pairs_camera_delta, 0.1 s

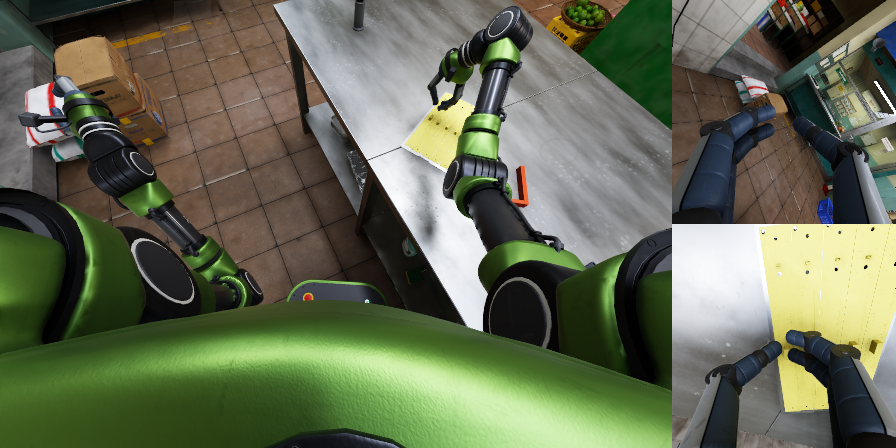R 333 -391 756, 0 35 94, 80 56 -21, 4, tips 0 -11 144, 12 11 146, -12 11 146. L -571 -252 491, -83 -43 35, 23 -85 -47, 19, tips 0 19 145, 12 -18 147, -12 -18 147. Base. Camera 1378, 0 -36 -93

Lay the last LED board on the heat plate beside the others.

R: position x=-17 y=+25 z=+2 rotation rx=-0.4 ry=-0.1 rz=+0.1 grip=+9 thumb thumb_x=+0 thumb_y=-6 thumb_z=+2 index index_x=+0 index_y=+4 index_z=+2 middle middle_x=+0 middle_y=+4 middle_z=+2 | L: position x=+0 y=+0 z=+0 rotation rx=+0.0 ry=-0.1 rz=+0.0 grip=+1 thumb thumb_x=+0 thumb_y=-1 thumb_z=+0 index index_x=+0 index_y=+1 index_z=+0 middle middle_x=+0 middle_y=-1 middle_z=+0 | base forward=+0 left=+0 turn_left=+0.0
